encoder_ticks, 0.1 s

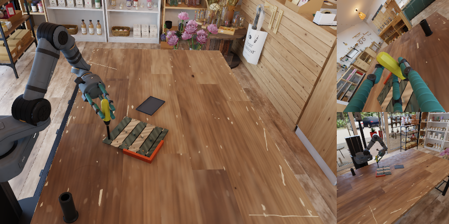R joints -34 -31 33 123 -89 111 -55, 464 121 160, 49 -84 -23, -87 -50 -2, 45. Torso joints 585. Base. Camera 590 -722 802, 11 79 -60, 99 -9 6
1662,1694,2418,3449,1038,3309,1423,45,585,0,0,2048

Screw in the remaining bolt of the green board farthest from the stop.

1665,1695,2428,3446,1049,3292,1427,30,584,0,0,2048
